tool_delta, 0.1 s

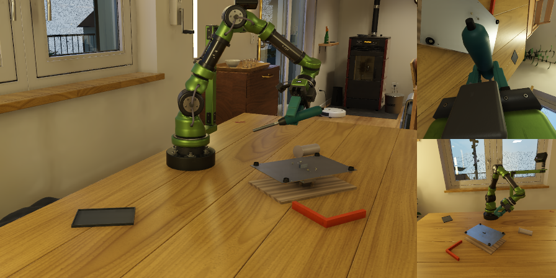R 268 297 1390, -37 67 -64, -36 -74 -57, 31. Camera 1244, 0 26 97, 100 -1 0

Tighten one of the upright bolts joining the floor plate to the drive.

R507509503497499518469
